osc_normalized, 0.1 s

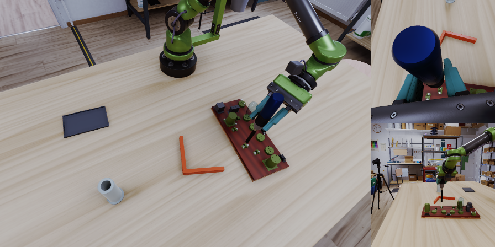R 488 -28 179, 8 -75 -65, -99 -11 0, 36. Camera 622 -380 588, -45 34 -83, 52 85 7

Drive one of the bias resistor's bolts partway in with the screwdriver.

[-0.019, -0.017, -0.018, 0.000, 0.000, 0.000, 0.98]
